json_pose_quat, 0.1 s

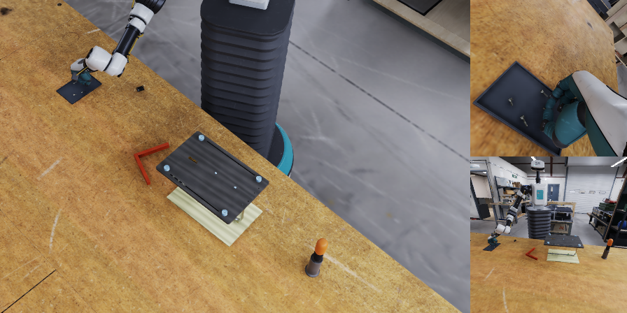R 262 -587 9, -1 -1 -100, -40 -92 1, 0, tips 18 39 106, 19 52 108, 6 44 69, -10 41 61, -21 40 55. Base. Camera 1631 276 1703, -57 -10 -81, -24 97 5
{"arm": {"position": [0.262, -0.587, 0.009], "rotation": [0.005, 0.979, -0.203, -0.002], "gripper": 0.000, "thumb": [0.018, 0.039, 0.106], "index": [0.019, 0.052, 0.108], "middle": [0.006, 0.044, 0.069], "ring": [-0.010, 0.041, 0.061], "little": [-0.021, 0.040, 0.055]}, "base": [0.000, 0.000, 0.000]}

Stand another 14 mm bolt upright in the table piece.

{"arm": {"position": [0.285, -0.551, 0.039], "rotation": [-0.006, 0.987, -0.160, -0.011], "thumb": [0.018, 0.042, 0.105], "index": [0.020, 0.049, 0.107]}}
